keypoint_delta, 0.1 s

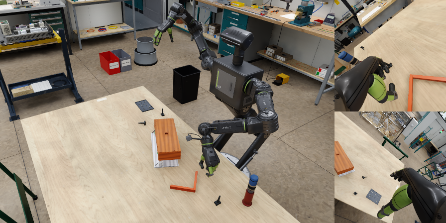R -7 582 1658, 0 100 0, -84 0 -54, 96, tips 15 -12 123, 21 106 124, 4 106 125, -13 107 122, -28 104 102. L 206 995 922, -14 99 -5, -40 -1 92, 18, tips 16 -24 106, 17 -70 108, 6 -43 74, -10 -41 66, -21 -39 60. Base. Camera 1103, 1 56 83, 100 -2 0

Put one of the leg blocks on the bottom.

R500500500 L527514461494500498502499491t500500500i500500500m500500500r500500500l500500499 B500500500
